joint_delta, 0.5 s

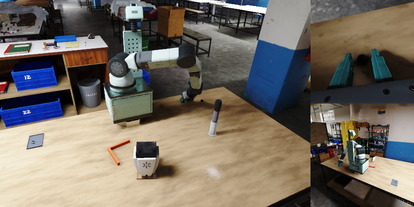R joints -55 73 33 97 11 29 59, -53 440 23, -64 0 -77, 0 100 0, 36. Camera 1102 -277 797, -79 33 -52, 38 93 1

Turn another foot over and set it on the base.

R497504500499501495500497
